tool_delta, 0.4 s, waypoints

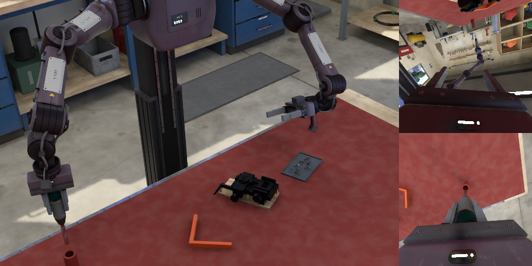R -435 992 1142, 0 100 0, -96 0 -29, 34. L 217 1050 1647, -89 -3 -46, 44 -36 -82, 87. Base. Camera 1263, -3 56 83, 100 5 0

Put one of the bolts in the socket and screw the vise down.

R500500498501499499466 L500500500500500500500 B500500500
